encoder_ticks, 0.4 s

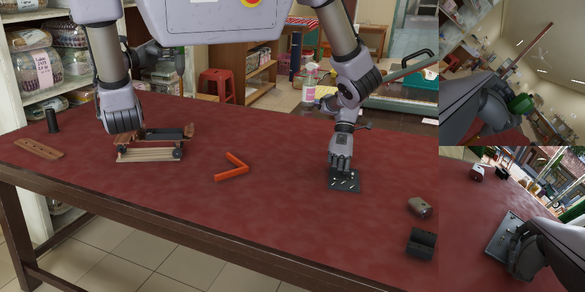R joints -5 34 63 51 -98 -161, 178 -514 759, 0 0 -100, -80 61 0, 0, tips 15 39 107, 21 51 108, 5 44 68, -11 41 61, -27 39 55. L joints 9 -5 107 84 -76 14, 459 -20 1160, -37 -93 -4, -90 37 -21, 27, tips 15 -25 124, 22 -67 125, 5 -67 125, -13 -67 122, -31 -61 109. Torso joints 592. Base. Camera -755 219 1391, 86 -27 -43, -30 -95 -1
1991,2433,2765,2626,933,215,0,15,39,107,21,51,108,5,44,68,-11,41,61,-27,39,55,2145,1989,3268,3003,1182,2208,27,15,-25,124,22,-67,125,5,-67,125,-13,-67,122,-31,-61,109,592,0,0,2048

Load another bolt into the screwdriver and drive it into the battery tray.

1961,2453,2825,2658,916,247,0,16,41,106,21,49,108,5,44,69,-11,41,62,-27,39,55,2146,1989,3269,3003,1182,2208,12,20,-57,113,21,-47,118,5,-58,121,-15,-64,121,-33,-60,109,593,0,0,2048
